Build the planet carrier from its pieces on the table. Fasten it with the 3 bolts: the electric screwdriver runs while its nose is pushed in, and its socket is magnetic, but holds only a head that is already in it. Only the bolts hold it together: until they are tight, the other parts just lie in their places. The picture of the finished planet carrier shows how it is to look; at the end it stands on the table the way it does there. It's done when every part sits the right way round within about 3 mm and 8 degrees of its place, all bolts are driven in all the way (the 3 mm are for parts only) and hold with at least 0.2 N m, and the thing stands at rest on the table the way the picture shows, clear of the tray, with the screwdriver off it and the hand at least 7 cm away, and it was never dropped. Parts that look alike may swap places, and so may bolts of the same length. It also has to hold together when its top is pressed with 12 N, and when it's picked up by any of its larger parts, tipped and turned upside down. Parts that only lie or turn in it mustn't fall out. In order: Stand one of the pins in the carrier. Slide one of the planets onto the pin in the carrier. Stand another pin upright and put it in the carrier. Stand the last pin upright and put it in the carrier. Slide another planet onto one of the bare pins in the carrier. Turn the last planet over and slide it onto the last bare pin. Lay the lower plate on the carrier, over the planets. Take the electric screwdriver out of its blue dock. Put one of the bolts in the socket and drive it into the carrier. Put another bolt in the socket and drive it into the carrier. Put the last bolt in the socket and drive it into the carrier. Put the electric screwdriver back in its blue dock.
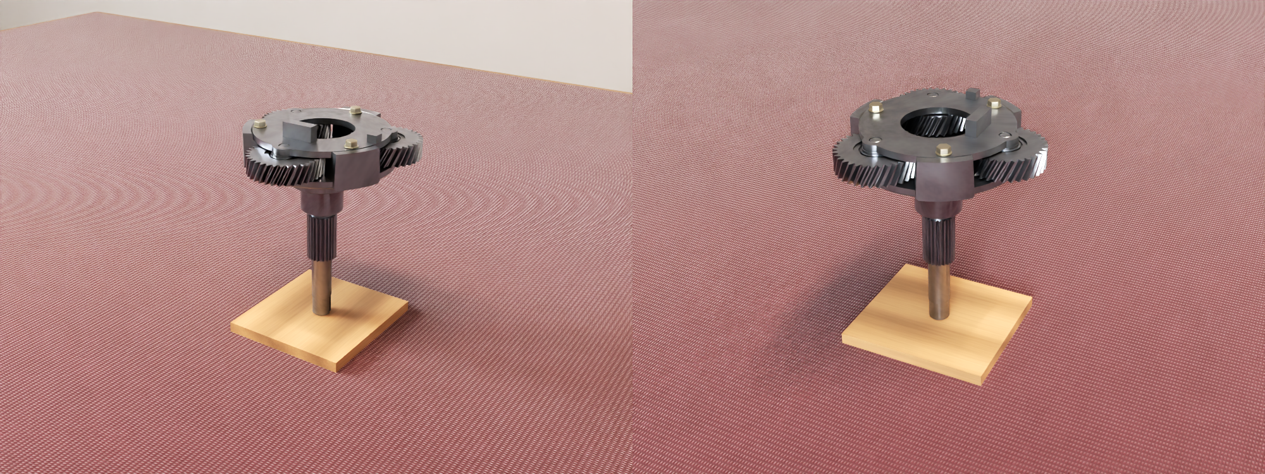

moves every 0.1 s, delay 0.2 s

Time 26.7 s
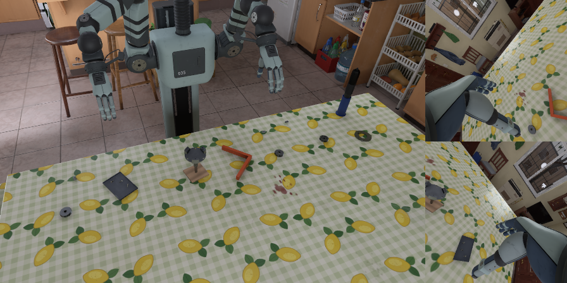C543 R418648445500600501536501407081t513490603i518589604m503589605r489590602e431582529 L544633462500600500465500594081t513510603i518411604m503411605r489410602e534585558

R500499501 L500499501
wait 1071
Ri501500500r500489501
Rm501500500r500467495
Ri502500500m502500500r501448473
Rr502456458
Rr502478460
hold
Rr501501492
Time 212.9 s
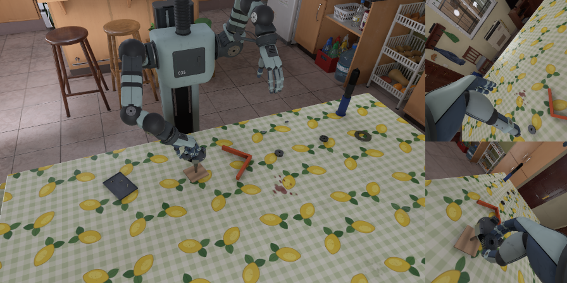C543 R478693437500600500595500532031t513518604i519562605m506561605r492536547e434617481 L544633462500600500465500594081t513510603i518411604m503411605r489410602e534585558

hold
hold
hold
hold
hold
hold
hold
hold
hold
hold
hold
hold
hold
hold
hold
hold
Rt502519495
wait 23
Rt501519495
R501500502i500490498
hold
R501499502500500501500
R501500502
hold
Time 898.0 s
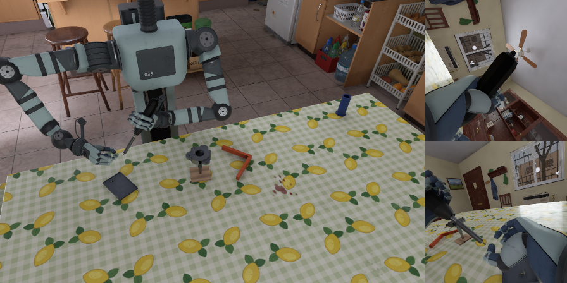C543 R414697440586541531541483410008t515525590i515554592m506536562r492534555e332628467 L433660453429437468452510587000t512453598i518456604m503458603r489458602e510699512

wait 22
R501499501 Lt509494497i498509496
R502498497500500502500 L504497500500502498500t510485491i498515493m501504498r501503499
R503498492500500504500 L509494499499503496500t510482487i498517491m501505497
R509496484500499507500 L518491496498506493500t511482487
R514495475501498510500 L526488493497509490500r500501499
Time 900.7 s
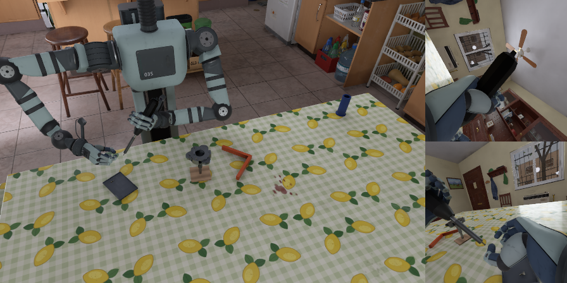C543 R415696438585543531541484410008t515525590i515554592m506536562r492534555e333626466 L433660453428438470453511588000t512452598i518457604m504458603r490459602e513697512

R520493470501497511500 L535485491497510488500
R524492469500496511500 L540484491499510486500r500501499
R528492472500495509500 L542484492501509486500r501502499
R532492475500495507500 L543483493502507486500
R536493480500495505500 L544482493504505486500
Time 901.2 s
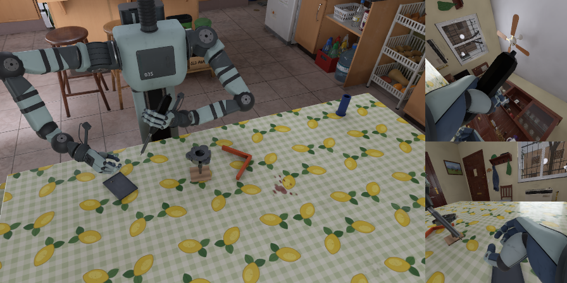C543 R424694424574556536548493413008t515525590i515554592m506536562r492534555e346617456 L449653449413453484471522593000t513451597i518458603m504458603r490460601e542676512

R539493483500494503500 L546482493505504487500r500501500e536454530
R541493486500494501500 L547483494507502489500
R543493488501494500500 L547483496508500490500
R544494491502493500500 L545485498507498491500
R544495495502493499500 L542489500507497492500
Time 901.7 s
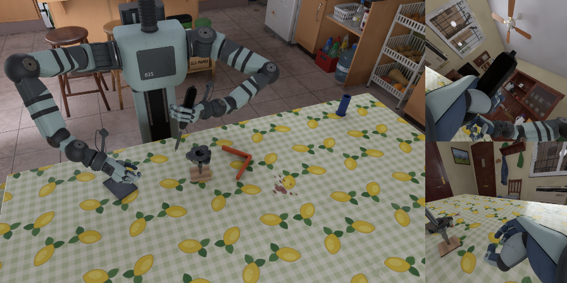C543 R445691414566560545558497419008t515525590i515554592m506536562r492534556e365616446 L473646446404474487483517597000t513451597i518458603m504458603r490460602e560652528

R545496499502493498500 L533497501506497494500
R545497502503492497500 L521504501504498496500
R545498504504492496500 L509511500t511483488
R544498506504493496500 L502514500
R541498508504493497500 L499513501500500499500
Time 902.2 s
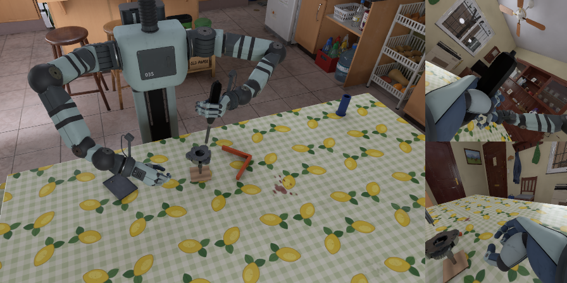C543 R469689413560556557569499428008t515525590i515554592m506536562r492534556e383623439 L491644445403485481480508598000t513451597i518457603m504458603r490460602e564645540

R536497510504493497500 L498508501
R526498509503495497500
R517499506502497498500
R508499503
R502499502501500499500 Li498516491
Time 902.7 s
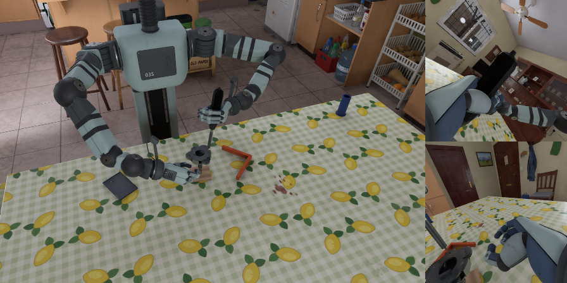C543 R488688417555548568577500437008t515525590i515554592m506536562r492534556e396631438 L491650445403486481480508598000t513451597i518457603m504458603r490460602e563646539

hold
Lt512483488
hold
hold
hold
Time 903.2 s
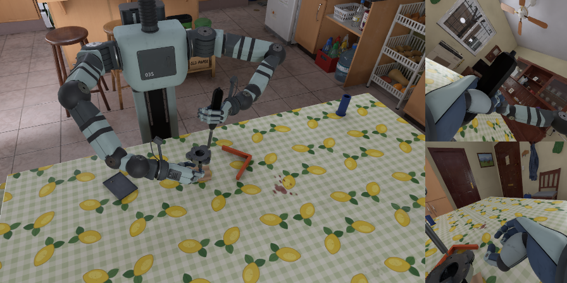C543 R489688418556547569578500437008t515525590i515554592m506536562r492534556e396631438 L491649445403486481480508598000t513451597i518458603m504458603r490460602e563646539

hold
hold
hold
Lt512482487
hold
hold
hold
hold
hold
hold
hold
Lt513482487
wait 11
Li498517491
hold
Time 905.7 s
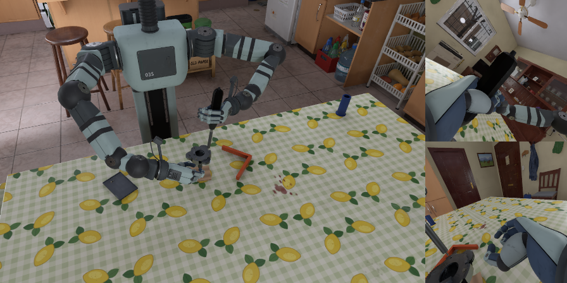C543 R489688418556547569578500437008t515525590i515554592m506536562r492534556e396631438 L491649445403486481480508598000t513451597i518458603m504458603r490460602e563646539

hold
hold
hold
hold
hold
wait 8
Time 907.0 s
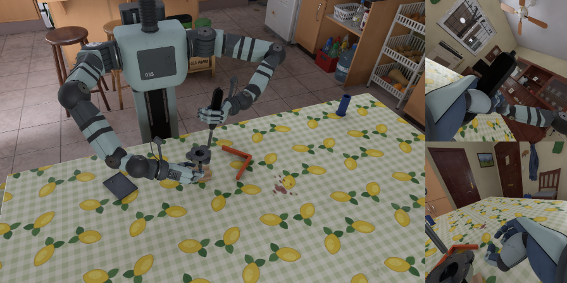C543 R489688418556547569578500437008t515525590i515554592m506536562r492534556e396631438 L491649445403486481480508598000t513451597i518458603m504458603r490460602e563646539

hold
hold
hold
hold
hold
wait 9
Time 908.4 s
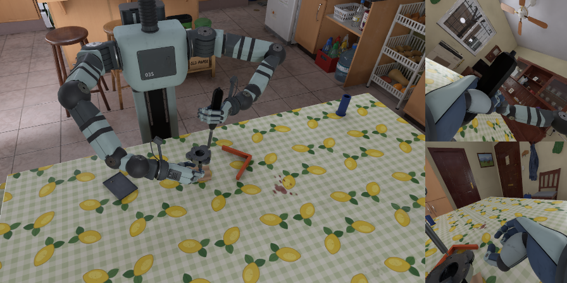C543 R489688418556547569578500437008t515525590i515554592m506536562r492534556e396631438 L491649445403486481480508598000t513451597i518458603m504458603r490460602e563646539

hold
hold
hold
hold
hold
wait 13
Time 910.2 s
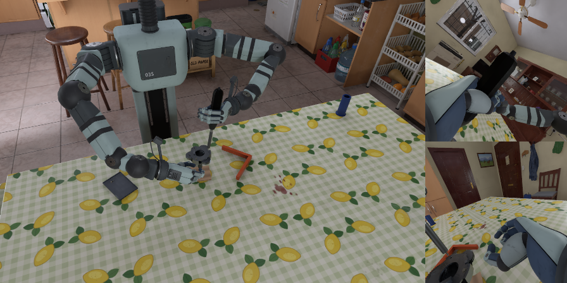C543 R489688418556547569578500437008t515525590i515554592m506536562r492534556e396631438 L491649445403486481480508598000t513451597i518458603m504458603r490460602e563646539

hold
hold
Lr500501500
hold
hold
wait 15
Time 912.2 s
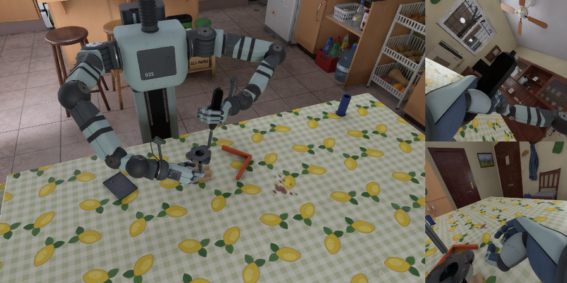C543 R489688418556547569578500437008t515525590i515554592m506536562r492534556e396631438 L491649445403486481480508598000t513451597i518458603m504458603r490459602e563646539

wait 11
Lr500502499
hold
hold
hold
Lr500501500
hold
hold
Lr500501500
hold
hold
